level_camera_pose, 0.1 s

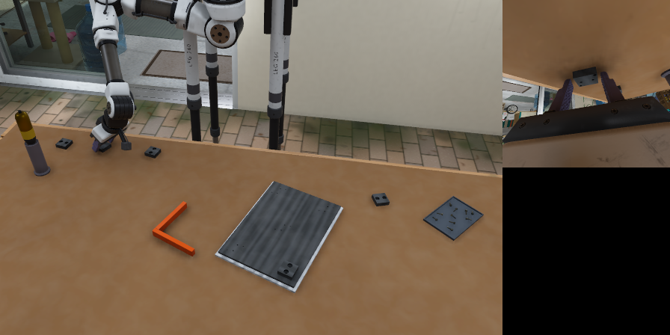R -478 893 1180, -48 82 32, -56 0 -83, 52. Base. Camera 1671, 1 64 77, 100 -1 0
R380723545452582532444500417052 B500500500

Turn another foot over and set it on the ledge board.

R380723545452582532444500417012
